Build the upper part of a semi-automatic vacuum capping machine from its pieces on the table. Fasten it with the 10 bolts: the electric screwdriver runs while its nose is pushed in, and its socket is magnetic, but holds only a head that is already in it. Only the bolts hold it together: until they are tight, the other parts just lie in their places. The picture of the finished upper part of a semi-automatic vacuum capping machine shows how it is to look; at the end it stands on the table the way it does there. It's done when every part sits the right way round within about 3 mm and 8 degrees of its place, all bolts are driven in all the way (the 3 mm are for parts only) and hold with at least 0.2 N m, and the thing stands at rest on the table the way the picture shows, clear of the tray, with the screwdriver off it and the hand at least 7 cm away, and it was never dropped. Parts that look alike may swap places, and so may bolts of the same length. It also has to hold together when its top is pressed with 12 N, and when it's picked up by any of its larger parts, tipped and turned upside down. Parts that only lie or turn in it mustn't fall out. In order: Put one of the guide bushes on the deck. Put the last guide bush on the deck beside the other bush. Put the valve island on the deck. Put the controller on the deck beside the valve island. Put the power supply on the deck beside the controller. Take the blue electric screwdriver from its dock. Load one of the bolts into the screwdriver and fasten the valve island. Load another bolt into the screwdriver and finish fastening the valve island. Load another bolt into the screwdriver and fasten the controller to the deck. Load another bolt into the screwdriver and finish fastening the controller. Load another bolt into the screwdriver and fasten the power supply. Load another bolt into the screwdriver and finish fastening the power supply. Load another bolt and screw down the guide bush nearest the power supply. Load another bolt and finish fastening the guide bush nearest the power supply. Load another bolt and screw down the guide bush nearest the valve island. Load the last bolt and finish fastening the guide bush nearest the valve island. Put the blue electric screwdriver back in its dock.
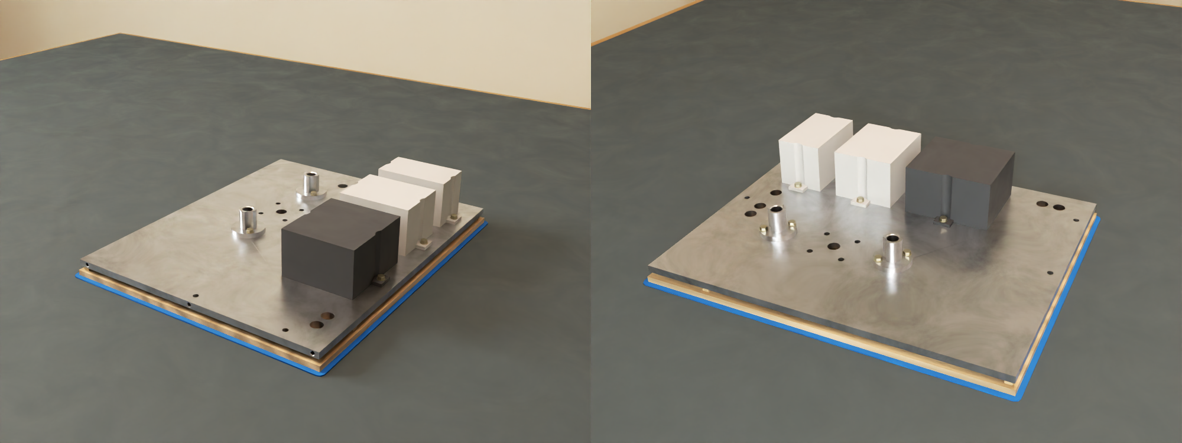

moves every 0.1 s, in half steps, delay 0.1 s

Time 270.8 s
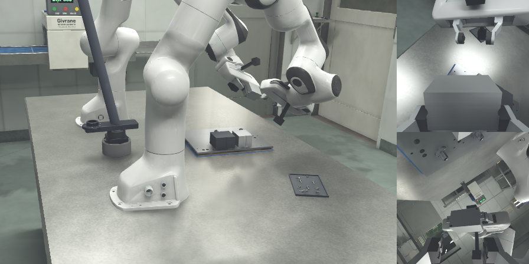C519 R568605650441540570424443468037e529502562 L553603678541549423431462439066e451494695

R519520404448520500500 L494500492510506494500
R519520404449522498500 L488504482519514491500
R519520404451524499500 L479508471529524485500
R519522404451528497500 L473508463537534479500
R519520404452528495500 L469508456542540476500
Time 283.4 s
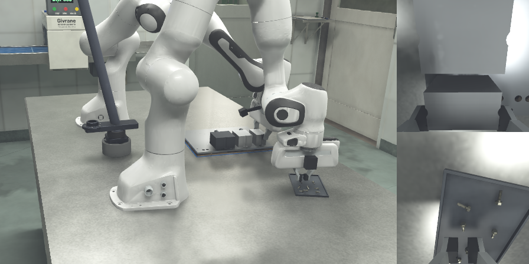C519 R584644566500600500599500516010e525498563 L562638649480598494470500595066e469527666

hold
hold
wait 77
L500502500500500500514
L500502500500500500509
hold
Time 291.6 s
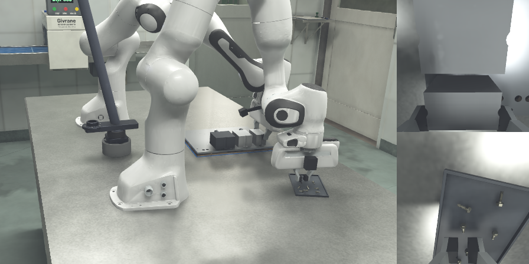C519 R584644566500600500599500516010e525499563 L562638649480598494470500595070e469527666

hold
hold
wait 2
R500500500500498500500
R500502500500496500500 L500496500
R501504502500494500500 L502484501
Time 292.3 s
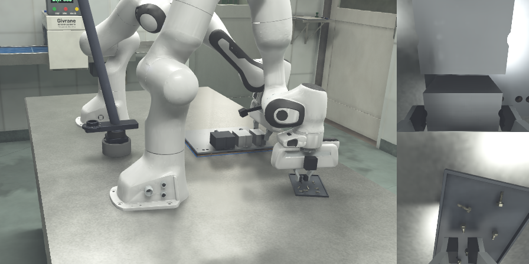C519 R584644566500600500599500517010e525499563 L562638649480598494470500595075e469527666

R501506502500492500500 L506468502
R502504501500492500500 L508444502e488478505
R500504500500494500500 L507426504
R500504500 L501416511500496500500
R500506500500498500500 L493422523502490501470
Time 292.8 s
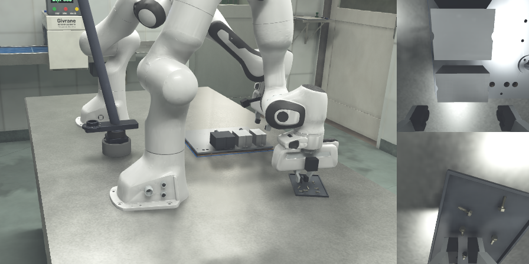C519 R584646567500600500597500524010e527500563 L563624650481598494470500595075e466520669

R502506501 L478440542504482501500e467454514
R500506500 L464462562508472500500
R500504500 L453478578508464500500
R500504500 L451482584508462500500
L446484587508462500500e458454525
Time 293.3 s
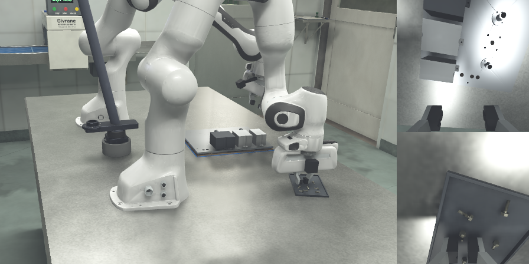C519 R584647567500600500597500524010e528501563 L556613663482598494451496587045e458509673

L445484586508460500500
R500502500 L446482587508460500500
L448480587510460501500e459458541
L447480585510460501500
L447480585508460500500e458462555
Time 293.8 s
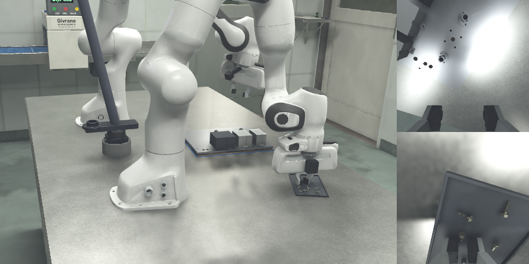C519 R584647567500600500597500524010e528501563 L542608686485599494422492562045e447496683

L448480587508460500500
L449480583509462498500e456464583
L458486567506470500500e463470602
L466498547503480503500e478482645
L475496537504484501500
